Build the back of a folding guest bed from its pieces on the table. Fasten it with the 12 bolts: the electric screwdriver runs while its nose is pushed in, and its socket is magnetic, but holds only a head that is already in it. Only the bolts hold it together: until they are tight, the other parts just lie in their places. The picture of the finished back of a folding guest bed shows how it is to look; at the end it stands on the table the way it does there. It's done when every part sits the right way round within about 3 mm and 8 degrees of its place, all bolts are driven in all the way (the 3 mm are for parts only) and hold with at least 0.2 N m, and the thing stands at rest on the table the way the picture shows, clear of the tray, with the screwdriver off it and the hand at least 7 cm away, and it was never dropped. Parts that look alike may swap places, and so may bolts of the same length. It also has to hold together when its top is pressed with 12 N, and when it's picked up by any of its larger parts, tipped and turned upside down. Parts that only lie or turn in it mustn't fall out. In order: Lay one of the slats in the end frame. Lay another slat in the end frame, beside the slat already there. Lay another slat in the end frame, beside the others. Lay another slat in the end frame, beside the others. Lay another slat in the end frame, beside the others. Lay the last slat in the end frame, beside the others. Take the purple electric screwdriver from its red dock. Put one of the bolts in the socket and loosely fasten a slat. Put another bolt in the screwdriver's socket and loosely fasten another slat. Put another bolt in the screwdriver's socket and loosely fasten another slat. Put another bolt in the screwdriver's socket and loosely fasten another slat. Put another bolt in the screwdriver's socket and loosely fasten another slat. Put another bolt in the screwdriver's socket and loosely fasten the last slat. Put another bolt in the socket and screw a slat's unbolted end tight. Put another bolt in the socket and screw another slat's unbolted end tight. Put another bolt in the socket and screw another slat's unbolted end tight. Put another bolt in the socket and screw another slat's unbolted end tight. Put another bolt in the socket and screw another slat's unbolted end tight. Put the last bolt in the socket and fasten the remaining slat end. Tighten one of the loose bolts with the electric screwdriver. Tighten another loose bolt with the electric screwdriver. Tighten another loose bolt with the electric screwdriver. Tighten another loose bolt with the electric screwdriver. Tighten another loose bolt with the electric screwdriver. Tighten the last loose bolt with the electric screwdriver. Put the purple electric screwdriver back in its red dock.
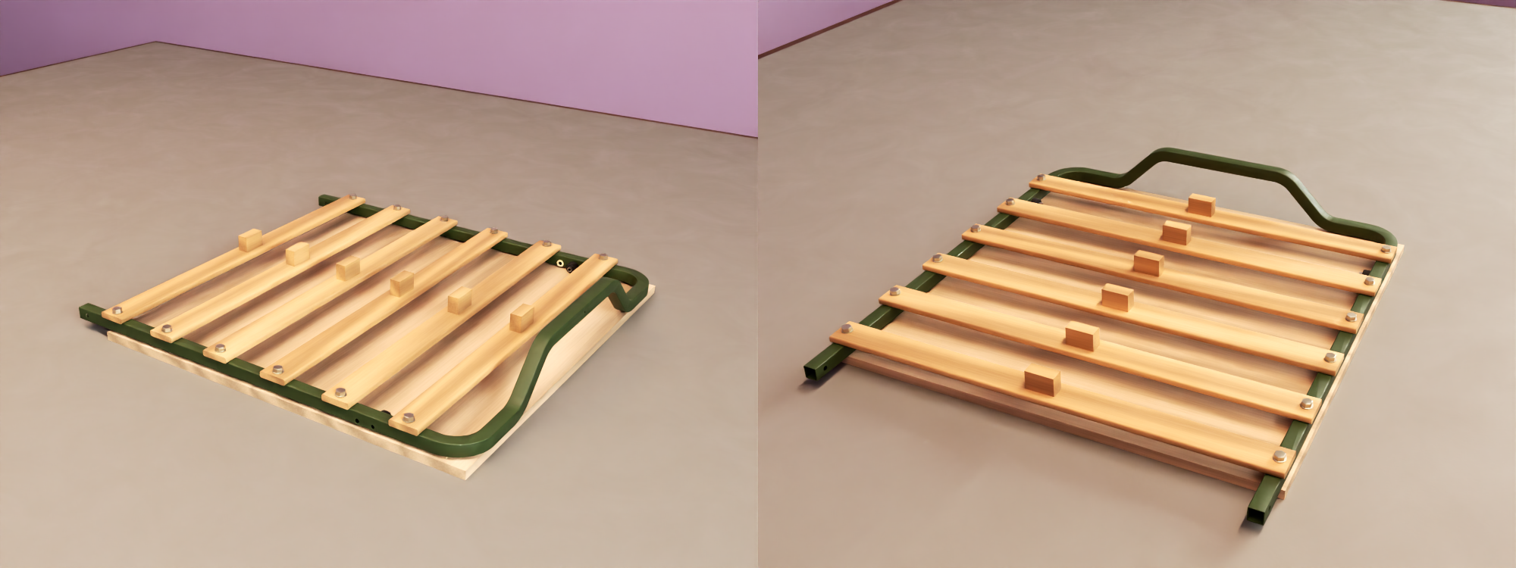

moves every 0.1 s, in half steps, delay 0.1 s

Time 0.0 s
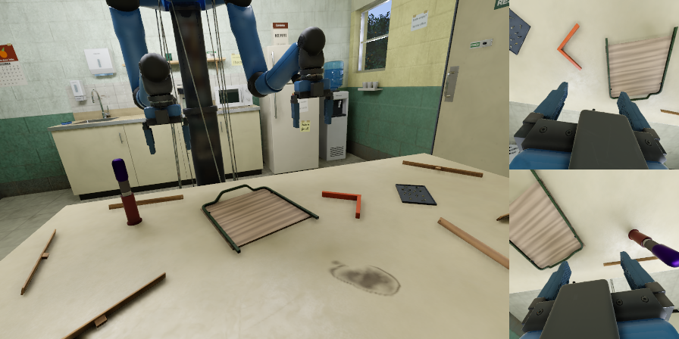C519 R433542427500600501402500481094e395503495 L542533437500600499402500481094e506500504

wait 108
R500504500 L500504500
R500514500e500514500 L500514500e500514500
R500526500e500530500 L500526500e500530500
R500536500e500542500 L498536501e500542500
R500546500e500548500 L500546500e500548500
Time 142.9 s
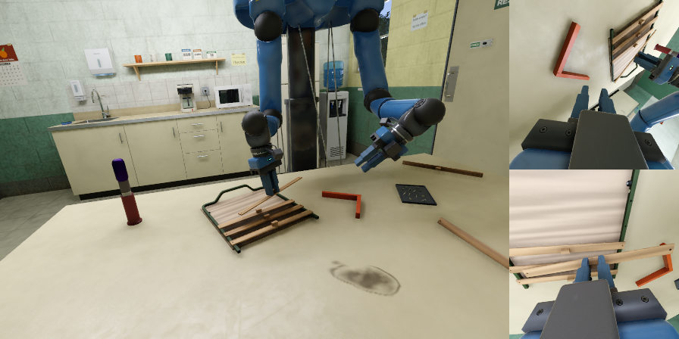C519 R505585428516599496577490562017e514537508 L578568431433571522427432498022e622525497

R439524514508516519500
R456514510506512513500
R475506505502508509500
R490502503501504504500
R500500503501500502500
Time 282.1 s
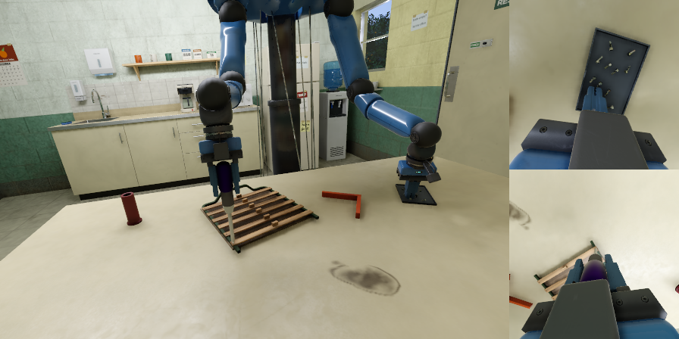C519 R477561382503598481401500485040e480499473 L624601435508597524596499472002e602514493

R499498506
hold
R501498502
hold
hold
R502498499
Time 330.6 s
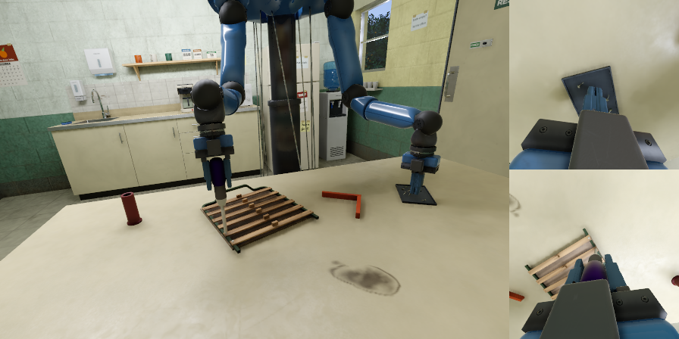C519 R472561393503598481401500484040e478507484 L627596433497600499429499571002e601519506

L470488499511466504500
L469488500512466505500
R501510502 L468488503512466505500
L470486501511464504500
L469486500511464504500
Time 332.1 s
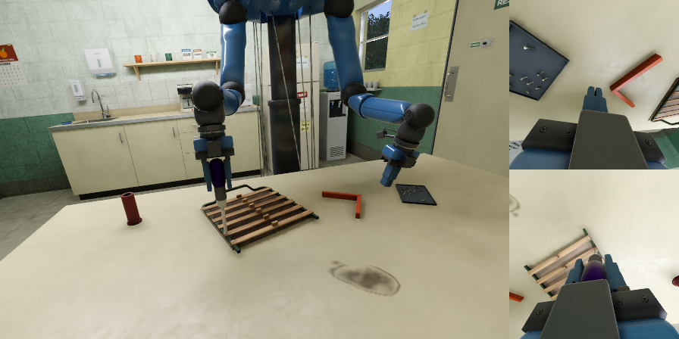C519 R472562392503598481401500484040e478507483 L601587433476596517405480476002e598517500

R500506500 L469498500509466505500
R500502500 L469498500511466504500
R501500502 L467498498511466504500
R501498502500502500500 L469500500511466504500
L469500500511466504500
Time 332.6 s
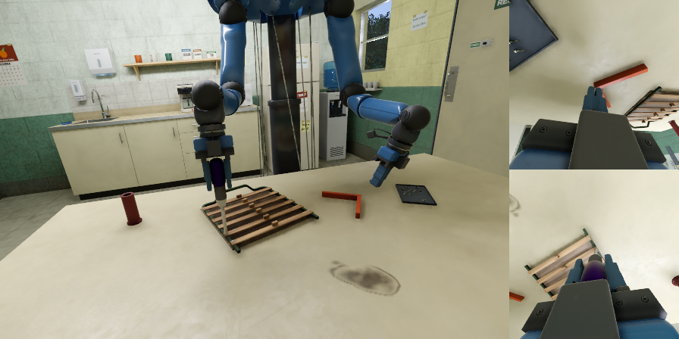C519 R472561392503598481401500484040e478507483 L592586433466593516420481444002e597517500

L467502498511464504500
L467502498509464505500
L469502500509466505500
L469502500511466504500
L469504497511466504500
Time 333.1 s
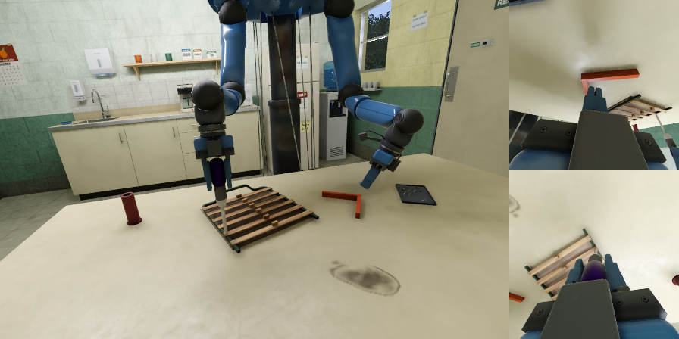C519 R472561392502598481401499485040e478507484 L583587432457590513444485419002e596518501

L469504497511466504500
L470504499511466504500
L470504499508464504500
L469504497508464504500
L470504499511468504500
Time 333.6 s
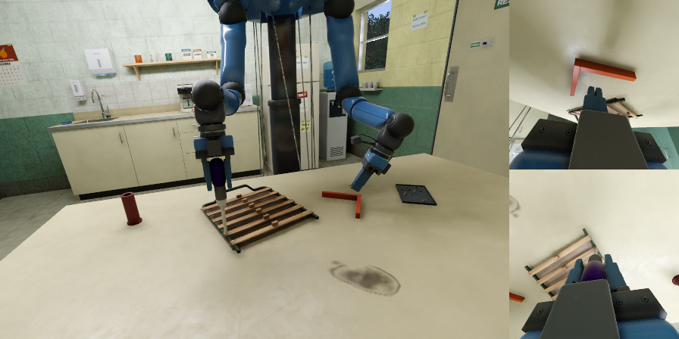C519 R472561392502598481401499485040e478507484 L574588431451587506475492404002e595519504

L473502499509470505500
L480500498507476502500
L487500500504482502500
L493500501503490500500
L498500501501496502500
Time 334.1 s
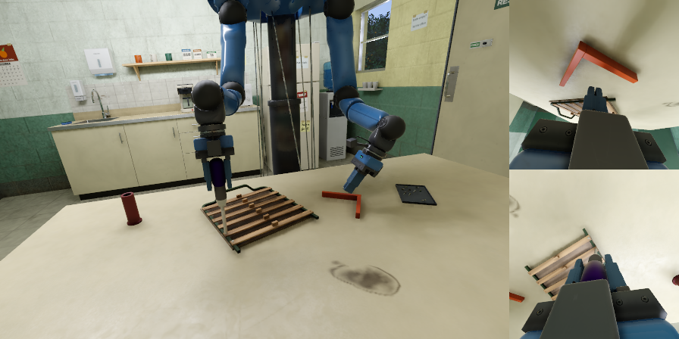C519 R472561392502598481401499485040e478507484 L568589431448585500498499400002e593520507

hold
L500500500
hold
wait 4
R501500502
R507498502499500506500
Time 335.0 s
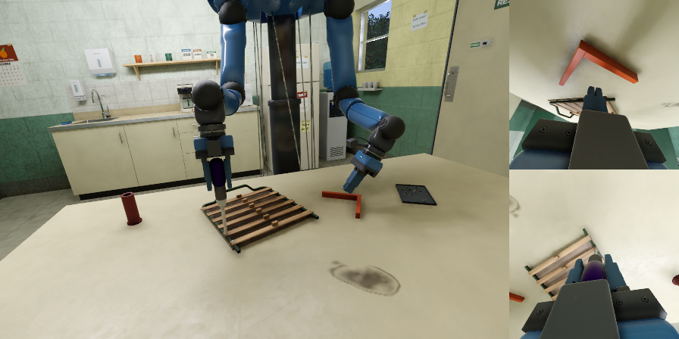C519 R472561392502598481401499485040e478507484 L568589430447585500498499400002e593520507

R515498503499500511500
R521500503498500517500
R525500502498500520500
R529502504499500524500
R532502505498500525500
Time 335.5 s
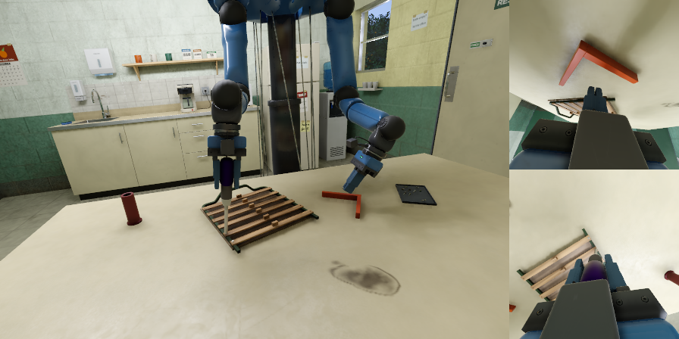C519 R477562393488597479402485485040e483509486 L568589430447585500498499400002e593520507

R532504505499500527500
R532506505499500527500
R529510504498500525500
R524508504499500521500
R511502501
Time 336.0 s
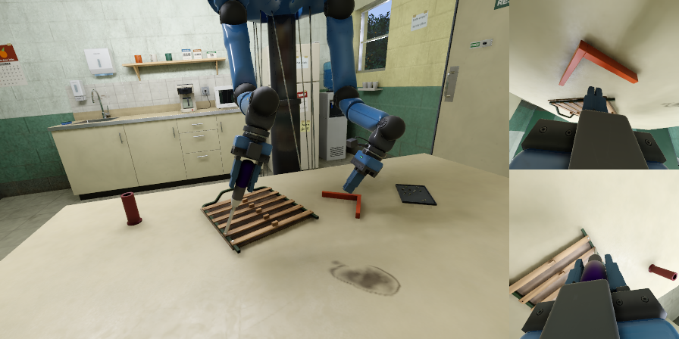C519 R485564394464590476410460486040e491510488 L568589430447585500498499400002e593520507

R503496500
R501492502
R504488502500500500500
R508484501
R510482500
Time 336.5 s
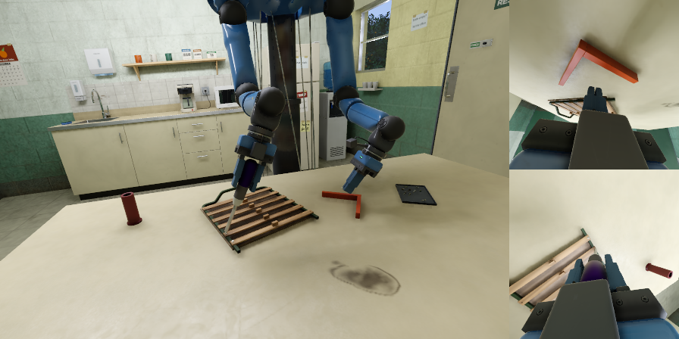C519 R486563394462589476411458486040e493509487 L568589430447585500498499400002e593520507

R510480497
R507480496
hold
hold
hold
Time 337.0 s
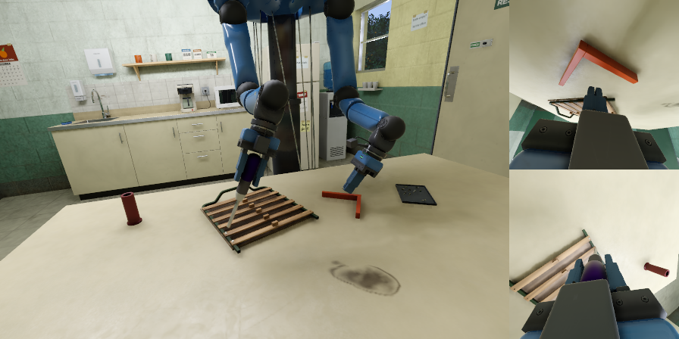C519 R488559394462589476411458486040e494509486 L568589430447585500498499400002e593520507

hold
hold
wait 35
R505496503500498497500
R516492510500496490500
R527488520499494483500
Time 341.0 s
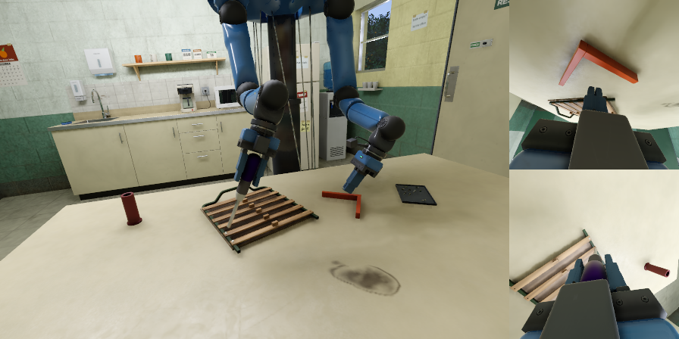C519 R489559394463590476410459485040e494509487 L568589430447585500498499400002e593520507

R539484528498492473500
R546480534499490467500
R550478539498488466500
R552478538498488466500
R552480538499488464500
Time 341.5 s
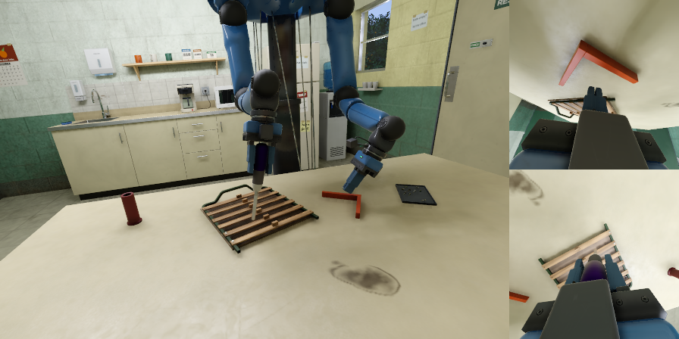C519 R499555402489596473404482478040e491514495 L568589430447585500498499400002e593520507

R552484538499488464500
R552488538498488463500
R553492536498488463500
R553498536499488464500
R553502536499488464500
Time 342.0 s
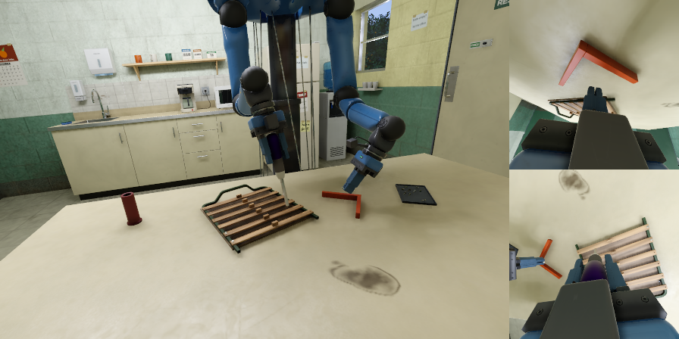C519 R514552412525593473407515467040e488518505 L568589430447585500498499400002e593520507

R553504536498488463500
R552508538498488463500
R552510540498488463500
R549510537499490464500
R546508534499490467500
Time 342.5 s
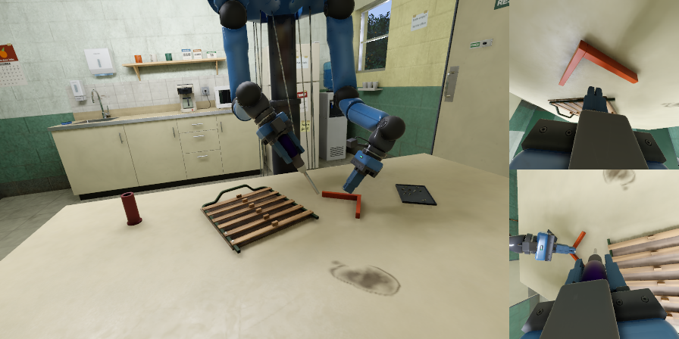C519 R528554423557579477422544457040e486521515 L568589430447585500498499400002e593520507

R539504528498490473500
R526502522499494480500
R514498514500496487500
hold
hold
